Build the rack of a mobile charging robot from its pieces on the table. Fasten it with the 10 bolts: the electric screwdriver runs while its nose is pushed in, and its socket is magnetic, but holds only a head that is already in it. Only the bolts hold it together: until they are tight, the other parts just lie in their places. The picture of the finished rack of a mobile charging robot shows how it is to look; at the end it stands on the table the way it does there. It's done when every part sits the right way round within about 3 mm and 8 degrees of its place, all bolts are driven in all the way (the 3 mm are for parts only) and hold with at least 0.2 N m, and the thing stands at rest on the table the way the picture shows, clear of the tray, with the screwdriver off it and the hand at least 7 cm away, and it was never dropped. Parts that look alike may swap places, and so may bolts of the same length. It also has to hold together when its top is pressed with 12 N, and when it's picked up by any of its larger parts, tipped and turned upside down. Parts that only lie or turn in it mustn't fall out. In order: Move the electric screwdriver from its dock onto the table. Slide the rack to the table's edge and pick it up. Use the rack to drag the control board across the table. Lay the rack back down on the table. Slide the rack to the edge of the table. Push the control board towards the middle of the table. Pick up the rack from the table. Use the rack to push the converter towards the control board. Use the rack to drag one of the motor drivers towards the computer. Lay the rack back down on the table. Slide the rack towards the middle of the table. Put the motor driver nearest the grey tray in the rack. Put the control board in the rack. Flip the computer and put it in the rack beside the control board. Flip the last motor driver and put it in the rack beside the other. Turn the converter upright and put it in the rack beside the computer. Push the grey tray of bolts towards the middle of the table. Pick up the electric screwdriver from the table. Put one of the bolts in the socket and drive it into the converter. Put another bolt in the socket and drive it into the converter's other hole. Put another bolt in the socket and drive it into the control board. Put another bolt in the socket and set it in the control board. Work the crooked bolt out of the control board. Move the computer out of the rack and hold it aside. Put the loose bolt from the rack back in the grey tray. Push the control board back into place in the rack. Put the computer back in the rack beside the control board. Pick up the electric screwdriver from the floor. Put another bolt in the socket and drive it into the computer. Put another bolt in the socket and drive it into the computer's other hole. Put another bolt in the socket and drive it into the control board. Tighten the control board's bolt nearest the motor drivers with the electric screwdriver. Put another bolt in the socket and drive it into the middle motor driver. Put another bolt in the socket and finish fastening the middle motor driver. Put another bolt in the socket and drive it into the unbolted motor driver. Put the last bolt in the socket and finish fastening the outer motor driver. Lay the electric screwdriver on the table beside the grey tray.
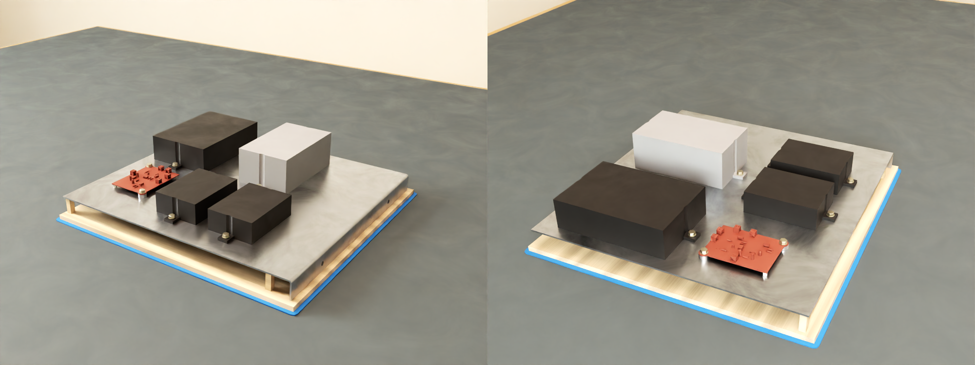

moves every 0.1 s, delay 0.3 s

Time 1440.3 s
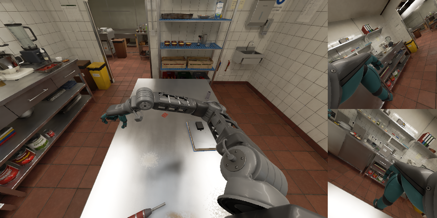C542 R444606339469595499405469502041t516507621i516582616m506544575r490540566e567597351 L385598217465587535562550439082t515502624i524405625m507405625r490460566e452628128 E434542

R524526539498493481500t500500499i500499498m500500499
R525526539498495483500m500499500
R525526540498497485500m500500501
R527526540500502490500r500500501
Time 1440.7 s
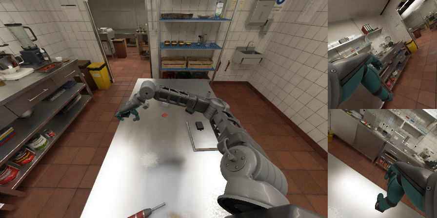C542 R456618355494600492400494494030t516516608i516578609m506544574r490540566e568595351 L385598217465587535562550439082t515502624i524405625m507405625r490460566e452628128 E434542

R527525539502508497500
R529525540503512501500
R529525540503512502500
R528525540504512503500
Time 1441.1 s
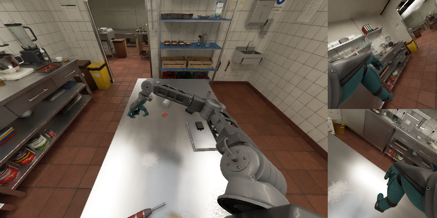C542 R467628371515598489401514490030t516515607i516578607m506543575r490540566e566595351 L385598217465587535562550439082t515502624i524405625m507405625r490460566e452628128 E434542

R527525540504513503500
R527524541503513503500
R527524542503512502500
R527524541503512502500
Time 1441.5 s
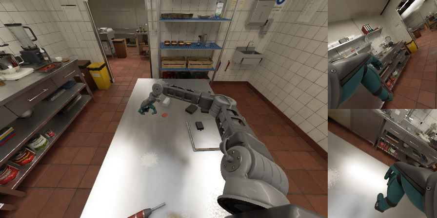C542 R479639387511599491401512507030t516516607i516578607m506544575r490540566e577589350 L385598217465587535562550439082t515502624i524405625m507405625r490460566e452628128 E434542

R527524540504512502500
R527523540504513503500
R527524541503513503500
R527525541503512502500
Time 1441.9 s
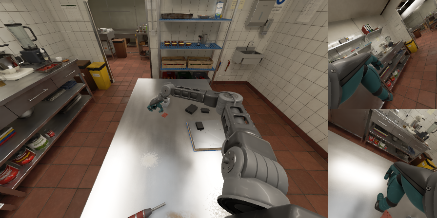C542 R490649404506600494403508525030t516516607i516578607m506544575r490540566e581584350 L385598217465587535562550439082t515502624i524405625m507405625r490460566e452628128 E434542

R526526540503512502500e493520499
R522528534503511502500
R517532527503508502500
R510533515502505501500
